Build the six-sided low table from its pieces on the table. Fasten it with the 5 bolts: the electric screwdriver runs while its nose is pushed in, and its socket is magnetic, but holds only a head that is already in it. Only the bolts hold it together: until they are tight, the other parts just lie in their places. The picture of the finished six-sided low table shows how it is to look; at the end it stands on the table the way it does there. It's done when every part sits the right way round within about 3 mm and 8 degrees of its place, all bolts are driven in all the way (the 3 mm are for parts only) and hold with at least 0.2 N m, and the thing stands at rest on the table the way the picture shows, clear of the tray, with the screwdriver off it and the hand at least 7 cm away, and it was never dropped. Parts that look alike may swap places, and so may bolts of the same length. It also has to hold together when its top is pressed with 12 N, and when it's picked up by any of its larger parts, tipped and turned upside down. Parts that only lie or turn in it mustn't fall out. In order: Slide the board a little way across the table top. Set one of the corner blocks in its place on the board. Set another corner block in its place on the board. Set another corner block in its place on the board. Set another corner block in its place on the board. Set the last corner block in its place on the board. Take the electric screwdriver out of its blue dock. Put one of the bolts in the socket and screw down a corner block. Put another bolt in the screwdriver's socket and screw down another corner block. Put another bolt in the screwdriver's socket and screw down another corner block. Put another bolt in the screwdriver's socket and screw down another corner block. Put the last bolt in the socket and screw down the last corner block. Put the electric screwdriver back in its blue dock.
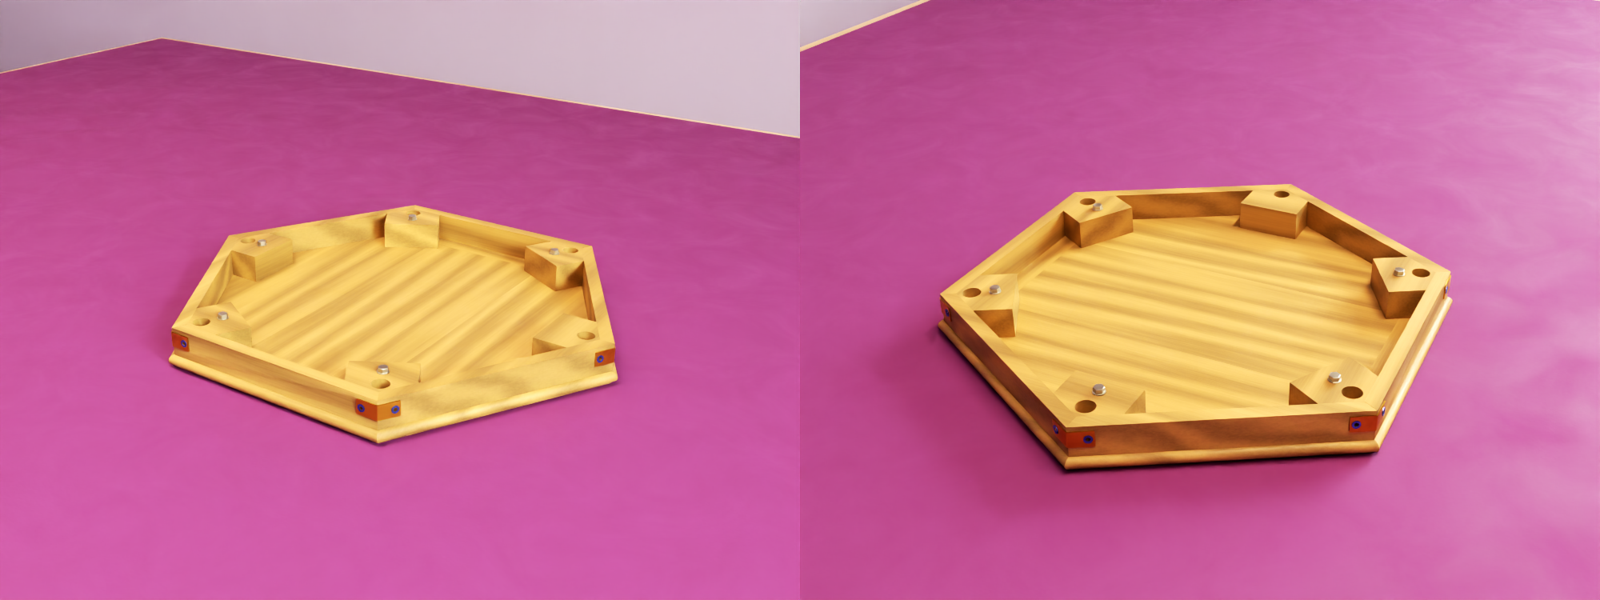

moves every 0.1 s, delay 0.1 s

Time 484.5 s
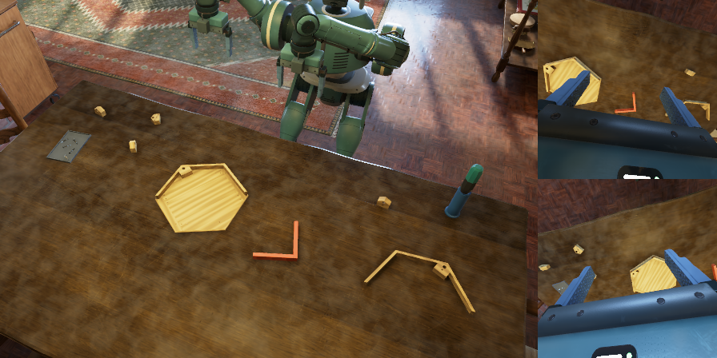C550 R455694547503600496593496463110e451653617 L522693494497600501592503461110e587670514

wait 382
R500498500 L500498500
R500493500e500493500 L500493500e500493500
R500486500e500485500 L500486500e500485500
R500479500e499478500 L500479500e501478499
R500475500e499474500 L500474500e501474499
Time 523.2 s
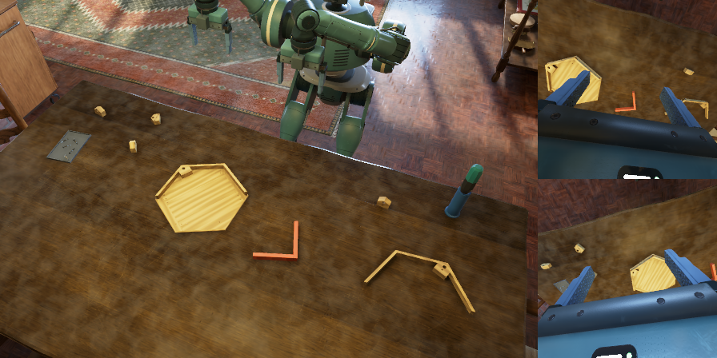C550 R455689547503600496593496463110e452650617 L522689494497600501592503461110e587667514

R500470500e499469500 L500470500e500469499
R500467500e499465501 L500467500e500466498
R500465500e497462501 L500466500e501464496
R500466500e495460501 L500466500e502463494
R500467500e493459502 L499467500e502463492
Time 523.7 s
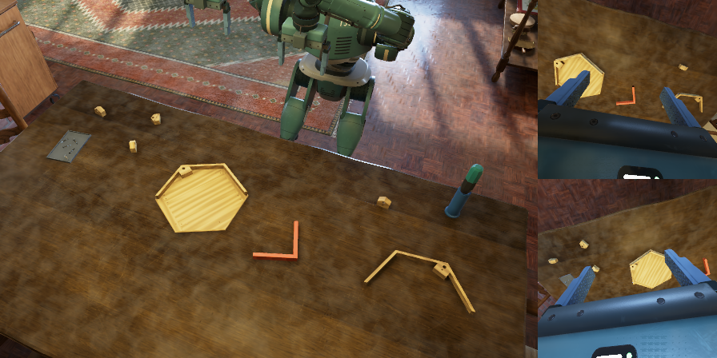C550 R455675547503600496593496463110e453636617 L522674494497600501592504461110e587652516

R500472500e490460502 L499471500e503466489
R500476499e489463502 L499476500e504470487
R500482499e488468502 L499482499e504476486
R500490500e488476503 L499489499e504483486
R500497500e489485502 Le503491489
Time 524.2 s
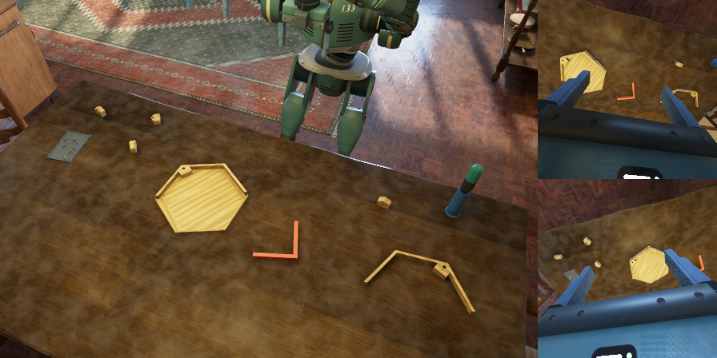C550 R455660547503600496593496463110e454623617 L522659494496600501592504461110e586639517

hold
hold
hold
hold
hold
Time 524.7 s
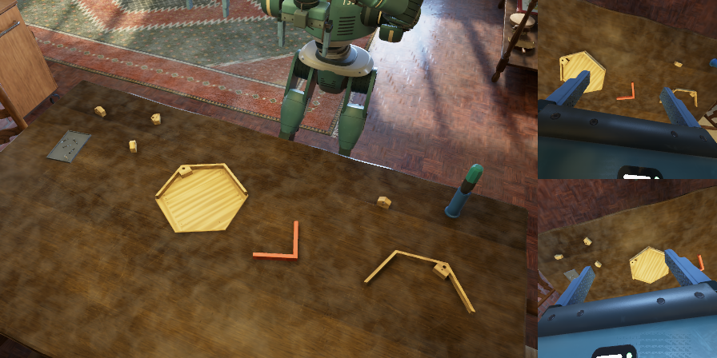C550 R455660547503600496593496463110e451619617 L522659494497600501592503461110e587637514

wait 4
L500500500
R501499499498500498500
R502498498495501496500e499500507
R504497497492502495500
R505496496490502493500e498501514
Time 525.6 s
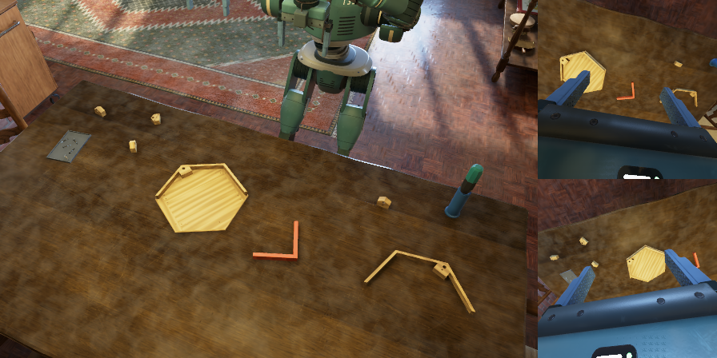C550 R456660546507599492592491463110e451619619 L522659494497600501592503461110e587637514

R507494495488502491500e498503517
R508491493485503489500e498504520
R509487492483505487500e496507523
R510483491480505484500e495509526
R510479491478506482500e495511528
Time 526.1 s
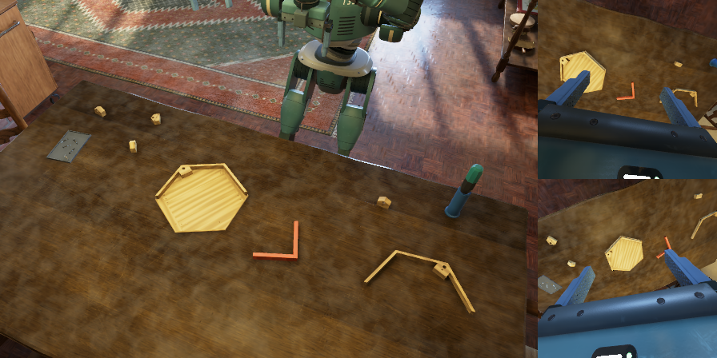C550 R461655542524591466586464463110e450621628 L522659494497600501592503461110e587637514

R510473490476507480500e495514529
R509467491475508478500e494516529
R507461492474508476500e493519529
R503455494473510473500e492523528
R497451497473511470500e492527526
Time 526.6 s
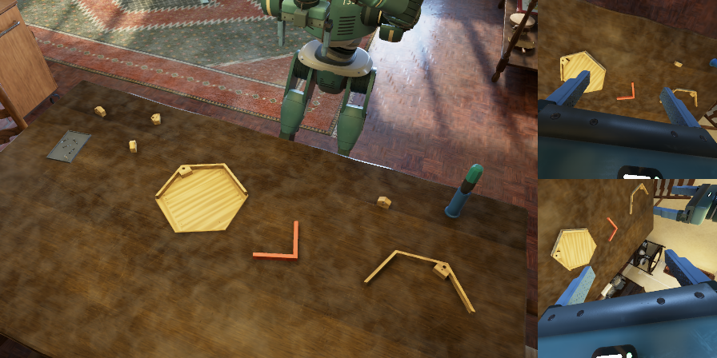C550 R467638535545553428558422479110e447629643 L522659494497600501592503461110e587636514

R491448501473511468500e492529524
R483448504474512466500e491531521
R476450507476513462500e490534518
R468456510479512459500e489535513
R462465510481511458500e489536508
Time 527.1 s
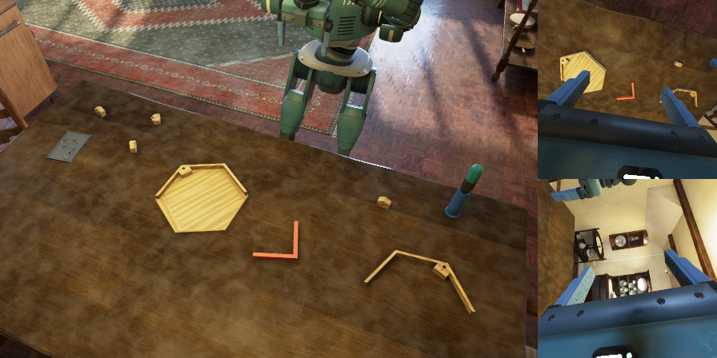C550 R459609536539487409499401514110e442644654 L522659494497600501592503461110e587637514

R458476509485510457500
R457489505489509456500
R459500501493508455500
R465514495498506455500e488529490
R474526488502503458500
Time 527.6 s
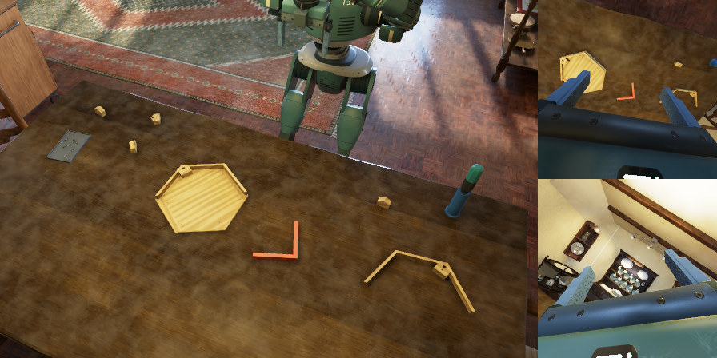C550 R438599538501453412439429537110e436662655 L522659494497600501592503461110e587637514

R486537481507501460500e488525480
R497545477511500462500
R509551476516498466500e490518475
R519554476519497470500e491511475
R527559478522496472500e492507474 Le500500500
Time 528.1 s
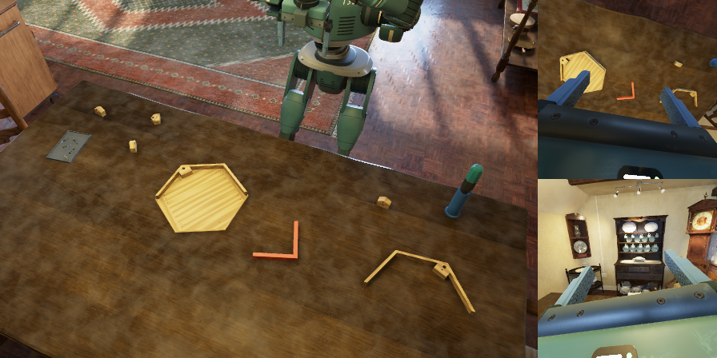C550 R432620527473482406406484530110e430674645 L522659494497600501592503461110e587637514

R532563481524497475500e493504473
R535568485528498475500e493501470
R534567491529499478500e495496472 Le499499501
R527566499529502481500e497496477
R522560506528504484500e497495478
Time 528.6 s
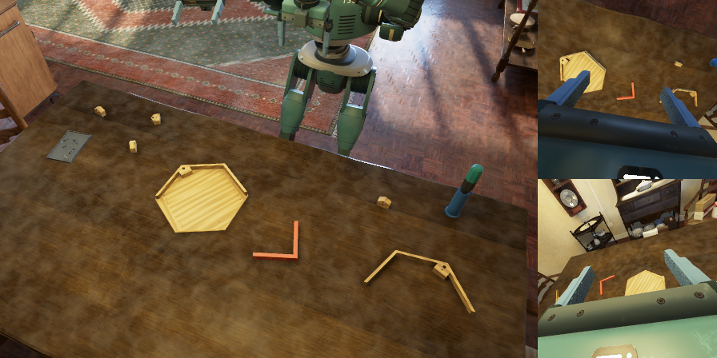C550 R447655519479536409405513527110e427675632 L522659494497600501592503461110e588636514

R517556510527506486500e498493481 Le499500501
R512550513525508489500
R508542515522509491500e500495485
R506534516519508493500
R504528516517507495500e500493492
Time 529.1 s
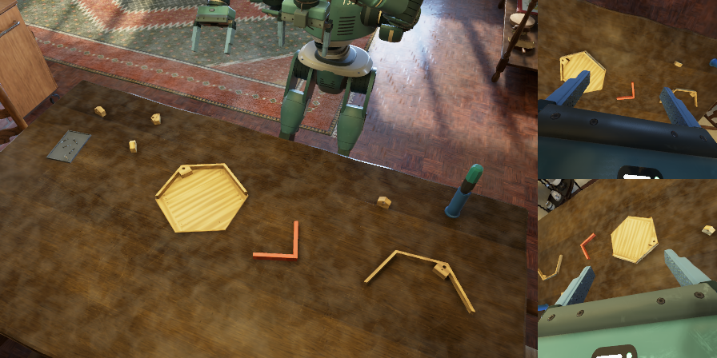C550 R454683525481575437413517546110e426673623 L522659494497600501592503461110e587636514

R503523514514506497500 Le500501500
R502517512511506498500e500495494
R501513510509505498500 Le499502501
R501507507506503499500e501494498
R501506504
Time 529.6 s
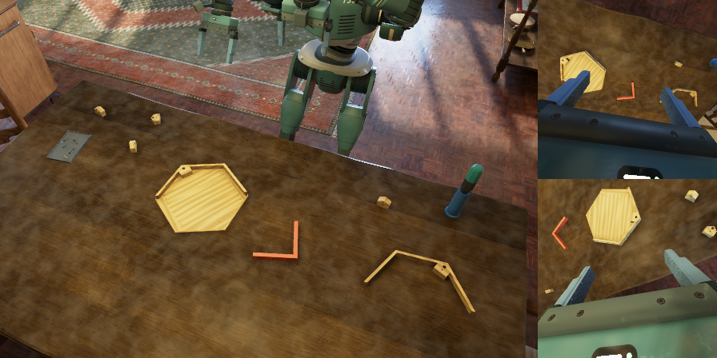C550 R455693531479587455419511557110e426671619 L522659494497600501592503461110e588636514

hold
hold
hold
hold
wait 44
R500500500500500500460
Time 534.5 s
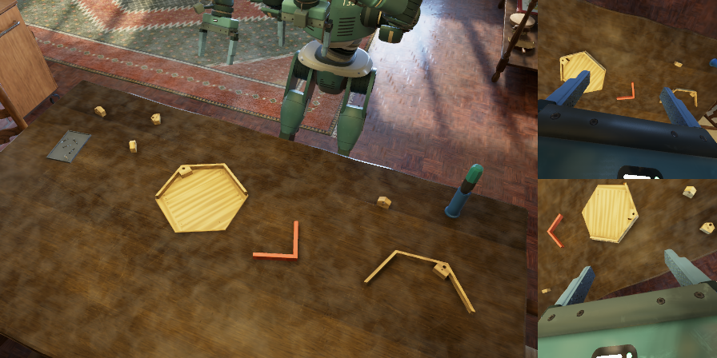C550 R455694532479588457419509558110e427670619 L522659494497600501592503461110e587637514

R500503500501502499460 L502501500e506497498
R501506499502503498460 L506504499499499501500
R502514498503506496460 L512508497497498501500e522496494
R504522497504509493460 L518513495496498502500e530496495
R505530495506513491460 L525516494494497503500e541495495
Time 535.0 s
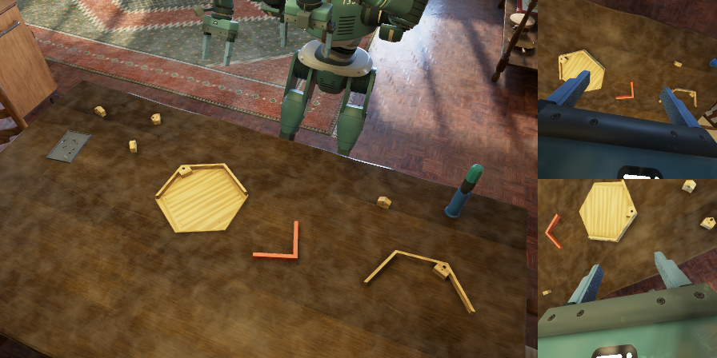C550 R455696532480589459421510561081e426670618 L524660494496600500592503462110e592636513

R506537494508517489462 L532522493493496503500
R507542493508519489500 L536526492493496504500
R508545494508519489500 L537529492493496504500
R507546495509518490500 L537529492492495504500e550513498
R507546495509518492500 L536529492492495504500
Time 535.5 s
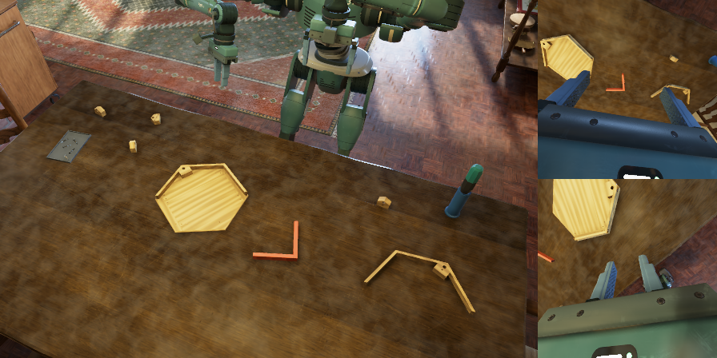C550 R458717530488597477446513583032e427675610 L541672490491599486594505468110e616639509

R507546495508517493500 L535529492493496504500
R507546495508516493500 L535532493493496504500
R505545495508515494500 L535533493493496504500
R505543495508515495500 L534534493493496504500
R504538496506513496500 L534534492493496504500
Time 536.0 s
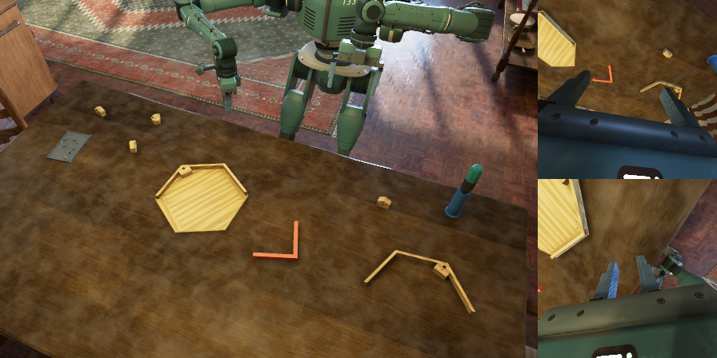C550 R461742529497600495475504597030e429684600 L559688486485595472596508474110e640648511

R504531497505510497500 L533535492494496504500
R502523498504507498500 L532535493494497504500
R502515498502505499500 L530533493494497504500
R501507499 L527529494494497504500
R500503500500501500500 L522524496495497503500
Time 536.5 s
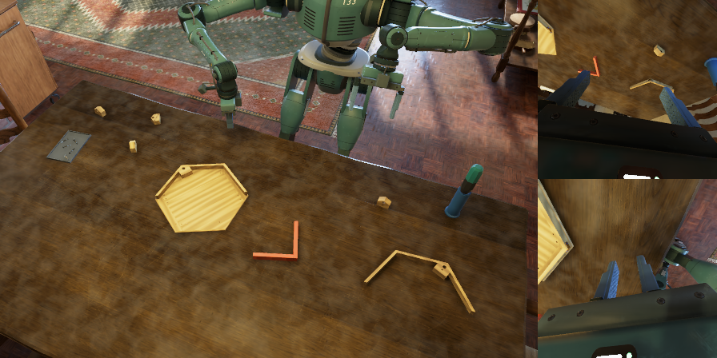C550 R463757528502600504492496600030e432690595 L576706482480589460597512479110e660662519

L515517497497498502500
R500500500 L510511498498499501500
L506506499
L502502500
hold
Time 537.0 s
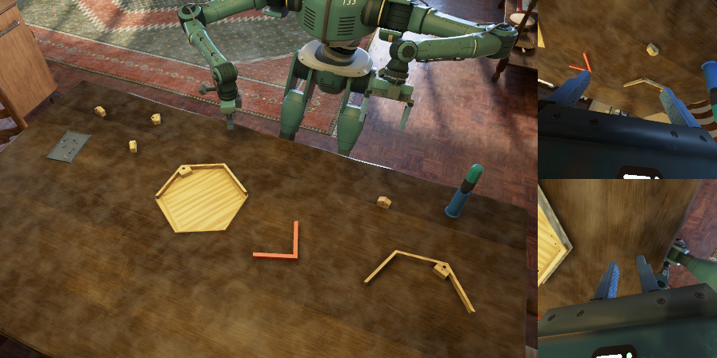C550 R463758528503600504493496600030e432691595 L584714481478586454597515482110e668669525

hold
hold
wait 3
B502500500
B512498500
B526494500
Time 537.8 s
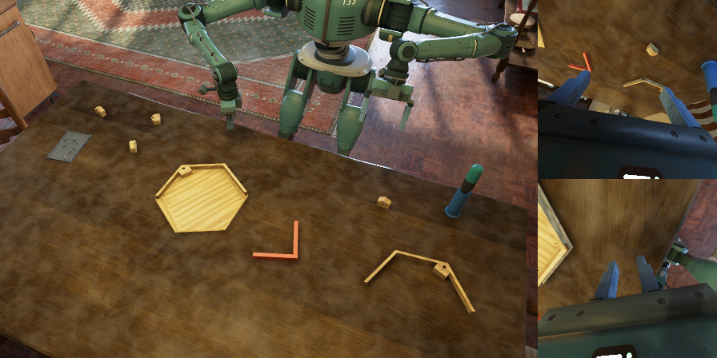C550 R463758528502600504493496600030e432691594 L584714481478586454597514482110e667669525

B542491500
B552489500
B558488500
B558488500
B554489500
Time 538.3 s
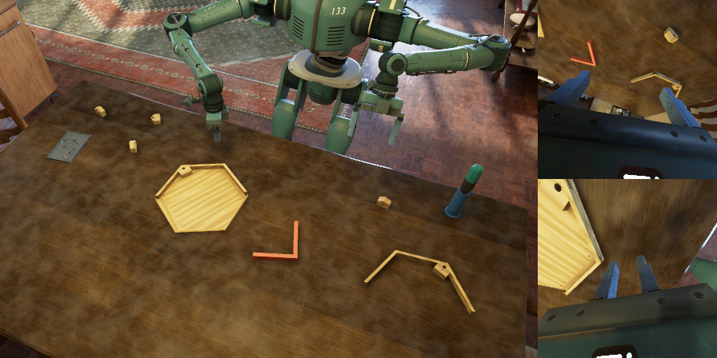C550 R453758512502600504493496600030e420691577 L574714465478586454597515482110e655669507

B544491500
B530494500
B514498500
hold
L501499501500500501500
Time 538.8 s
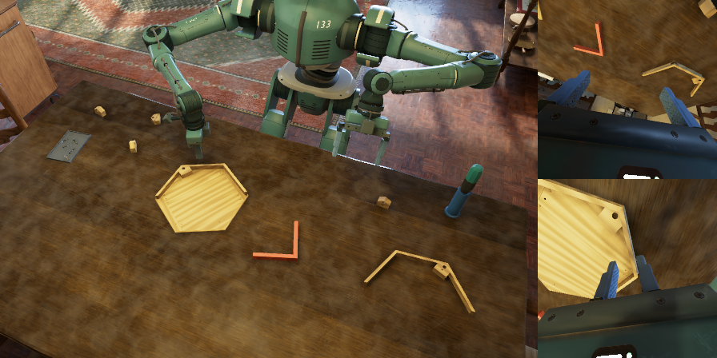C550 R439758493503600505493496600030e408691559 L560714445479586454597514482110e644669490

hold
hold
hold
hold
hold
hold
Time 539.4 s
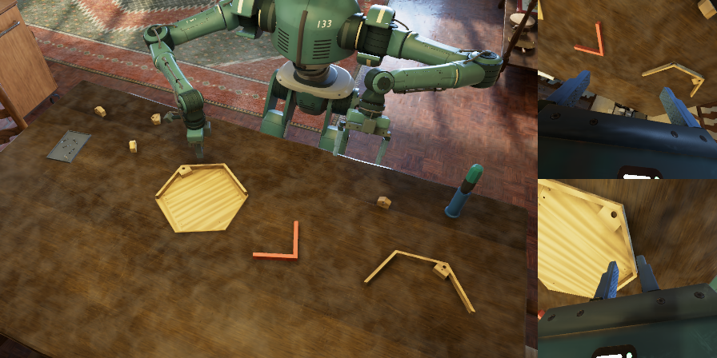C550 R440758493502600504493496600030e409691560 L561714446478586454597515482110e644669491

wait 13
R500502500
R500505500
R499510500
R499514500
R500516500
R500515500
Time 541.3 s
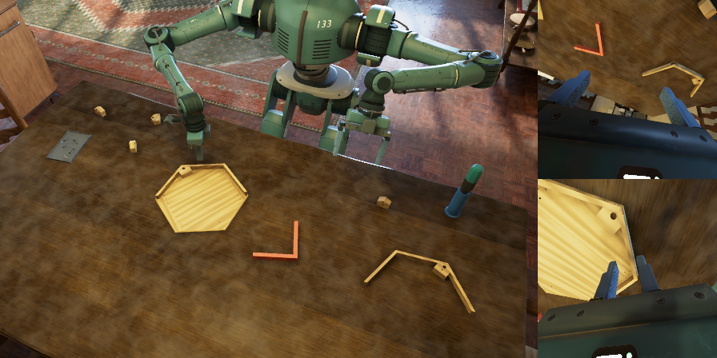C550 R440761493502600504493496600030e409692560 L561714446478586454597515482110e644669491

R499511500
R500507500
hold
hold
hold
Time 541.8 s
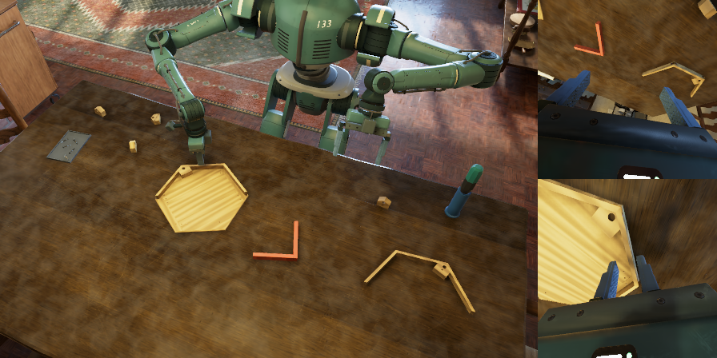C550 R440766493502600504493496600030e410694560 L561714446478586454597515482110e644669491

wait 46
R500503501
R500506501500500500491
R500511501
R501516501
R501519502
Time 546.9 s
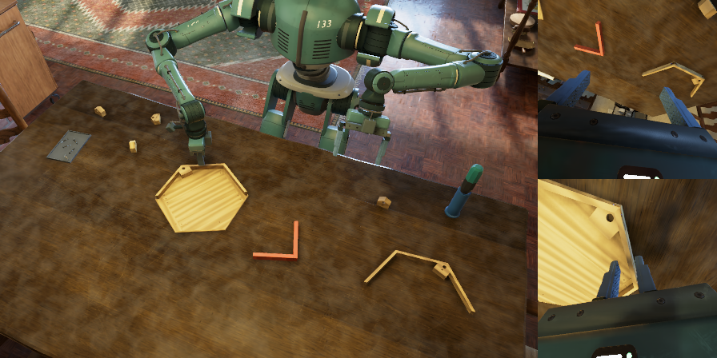C550 R440769493503600504493496600021e410695560 L561714446478586454597515482110e644669491

R501518502
R500515500
R500511500
R501507500
hold
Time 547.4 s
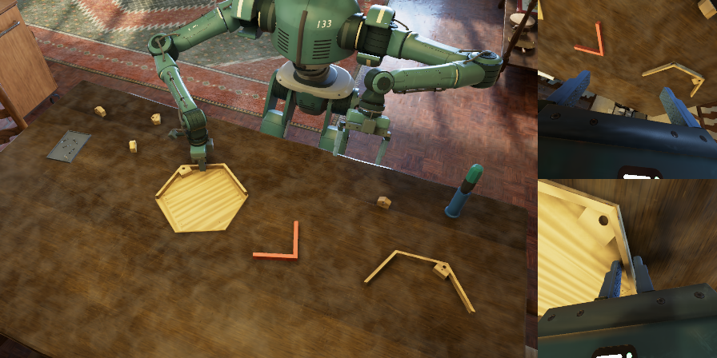C550 R440777494502600504493496600021e411699559 L561714446478586454597515482110e644669491

hold
R499500500500501500479
hold
R500500500
hold
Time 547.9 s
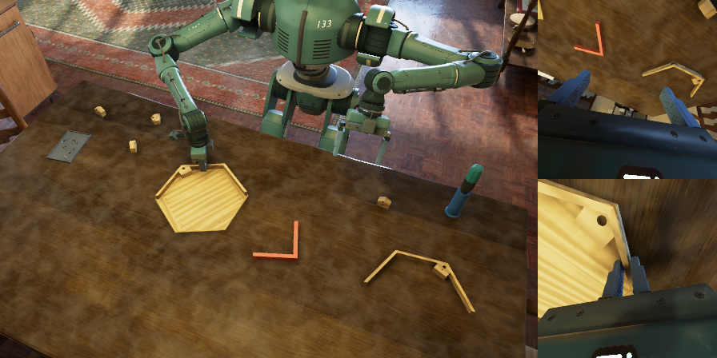C550 R440778494503600504493496600009e411699559 L561714446478586454597515482110e644669491

hold
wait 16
R502500502
R504500504
R507500507
R511500510500499500500
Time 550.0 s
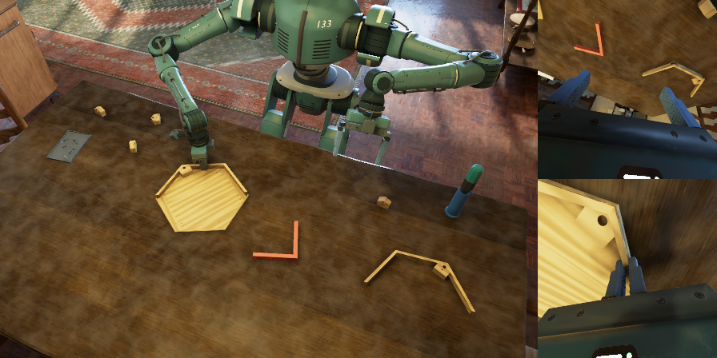C550 R441778494502600504494496600007e411699559 L561714446478586454597515482110e644669491

R515500513
R518499515
R519499516
R518500515
R518500515e499499502
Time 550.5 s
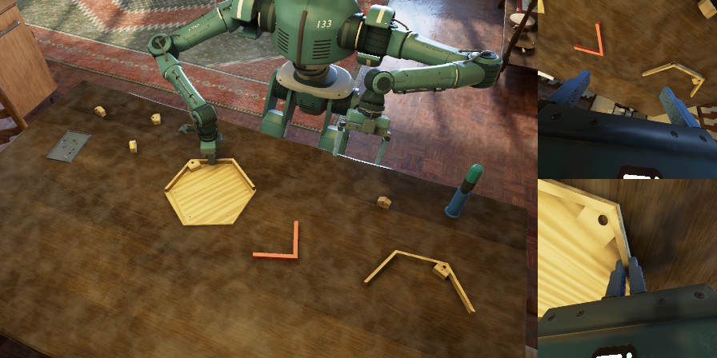C550 R448778501502600504494496600008e411700562 L561714446478586454597515482110e644669491

R518500516
R519499517
R518499515
R515499513
R512500510
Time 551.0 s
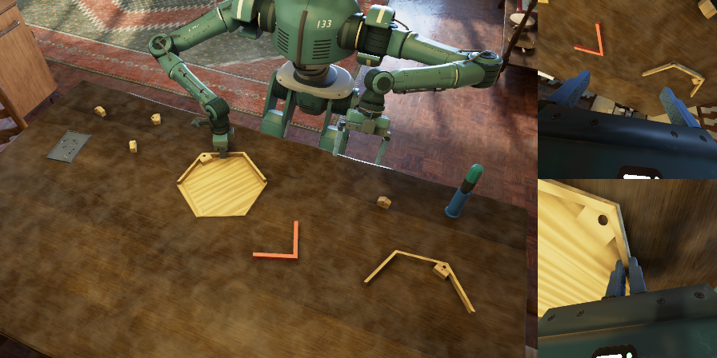C550 R457778509502600504494496600008e411701563 L561714446478586454597515482110e644669491

R508500507
R505499504
R503499503
hold
hold
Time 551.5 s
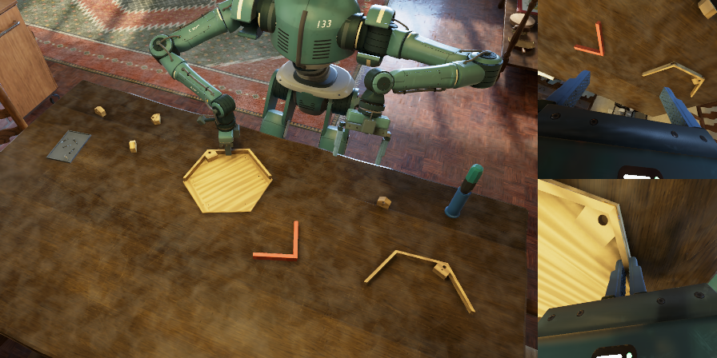C550 R461778512502600504494496600007e411702563 L561714446478586454597515482110e644669491

hold
hold
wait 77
R500500499500499500517 L500500500500500500460
L502501498501499500460
L505503495502496501460
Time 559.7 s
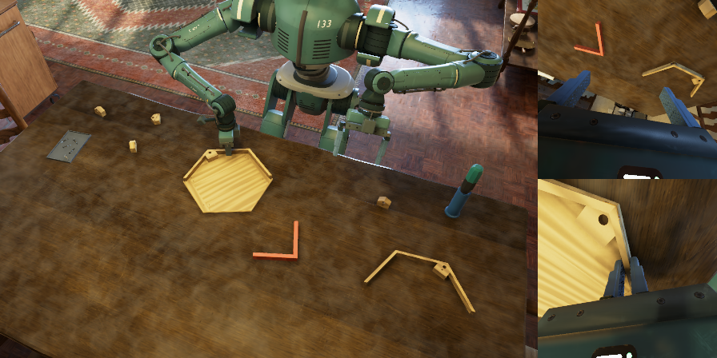C550 R461778512502600504494496600011e411702563 L561714446478586454597515482110e644669491

R500500501 L510507491504492503460
L515511486507488504460
R500498500 L521516480509484505460
R500495500 L526520476511479505460
R500489500 L529523473513476506466
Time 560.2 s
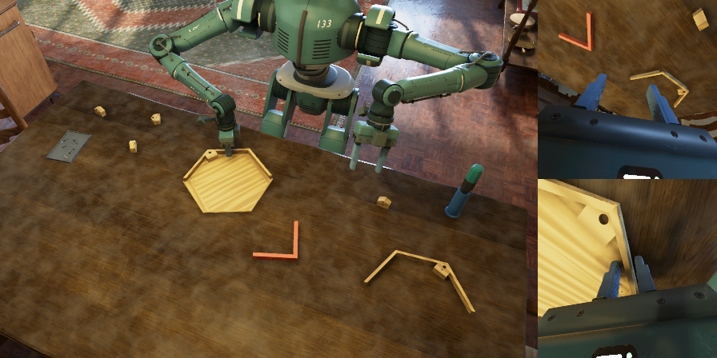C550 R461777512502600504493496600024e411702563 L569720439481590460597522504060e646670492

R500484500 L530524472513475505500
R498478499499500500500 L531526472512475504500
R496472499498501501500 L530527474511476504500
R493466498497501501500 L530529474511476503500
R490463496496502502500 L529529474510476502500
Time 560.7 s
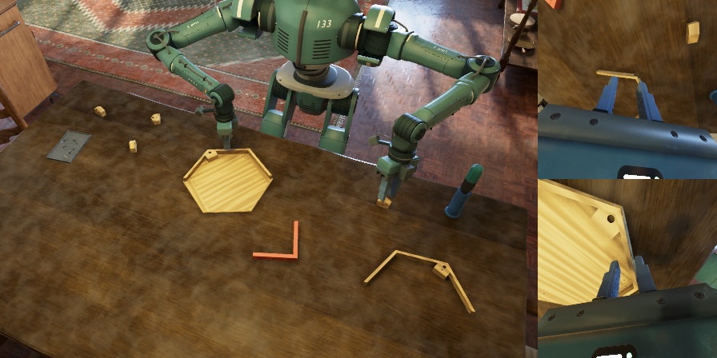C550 R460766512502600502494498600024e409698564 L586734426488596474583524550030e645673491

R485460494494503503500 L528530474510476501500e486502486
R481459493492503503500 L528531475509476500500
R478458492490504503500 L527533475509476499500
R477459491489504504500 L526534476508477499500
R476459490488504504500 L523532478507480499500
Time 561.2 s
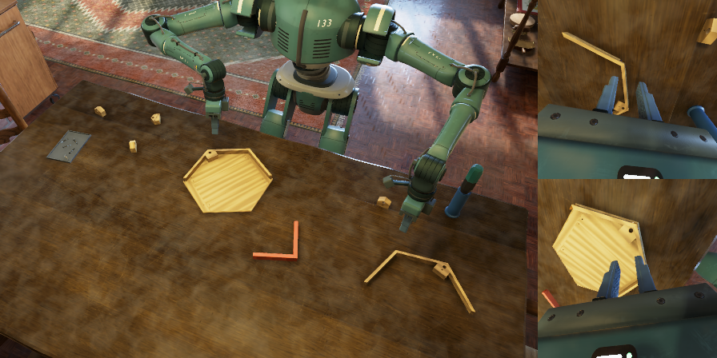C550 R451745508496599488499512599024e405688571 L601750414495599488553513584030e638676484

R474460490488504504500 L520531481506483498500
R473461490487505504500 L515527486504487498500
R472464489487505504500 L511522491503491499500
R474467490488504504500 L507516494501495499500
R477473492489503503500 L502510497
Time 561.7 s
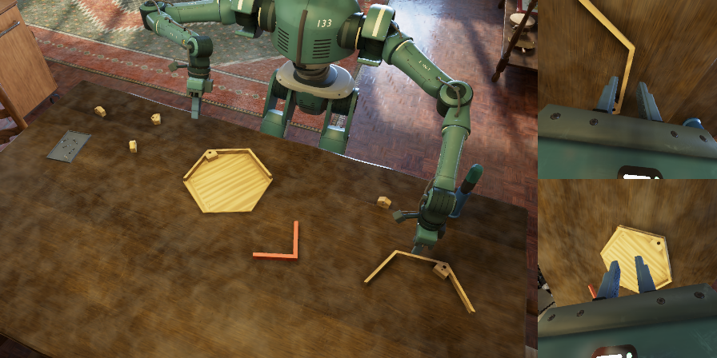C550 R439726503489594469505532595024e403681582 L609764407499600497532504595030e626683476

R483480494492503502500 L500505499500499500500
R489487496494502501500 L500502500
R494493497497501501500
hold
hold
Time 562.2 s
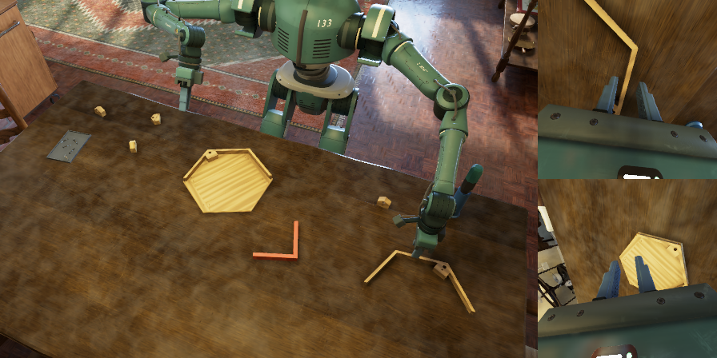C550 R430716500484589457507544589024e403678588 L609767406499600497529503596030e624685475

hold
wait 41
L500502500
L500505500
L500509500500500500491
L500514500
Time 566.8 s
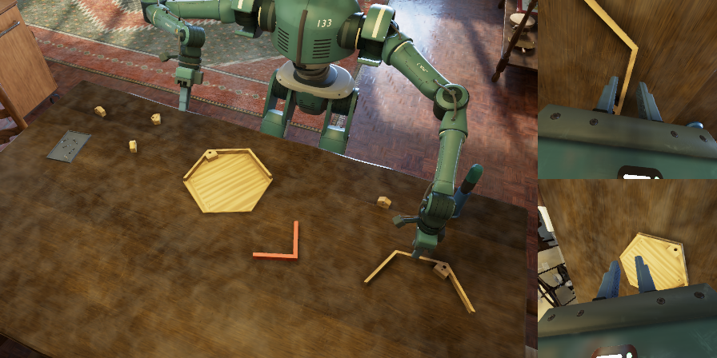C550 R430716500484589457507544589024e403678588 L609767406499600497529503596030e624685475

L500517500
L500518500
L500516499
L500513500
L500508500
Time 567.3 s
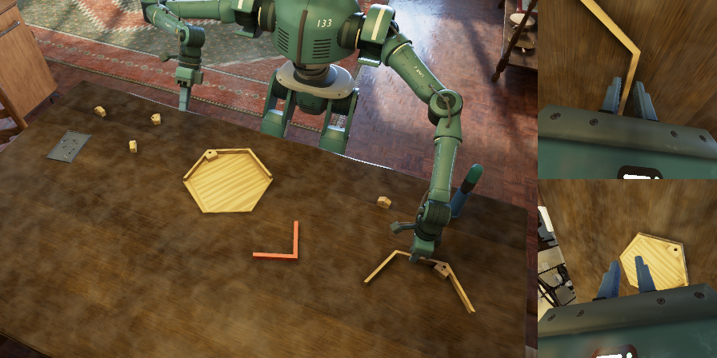C550 R430716500484589457507544589024e403678588 L609775406499600497529503596021e621690474

hold
hold
L500500500500501500479
hold
hold
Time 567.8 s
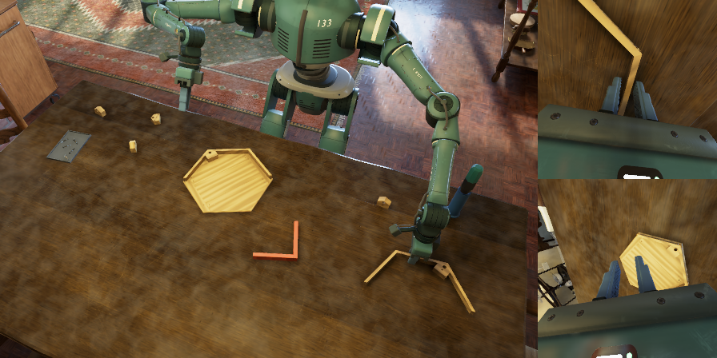C550 R430716500484589457507544589024e403678588 L609778406499600497530503595019e620691474

hold
hold
hold
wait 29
R500500500500500500504
R501500499499501498500 L500498500
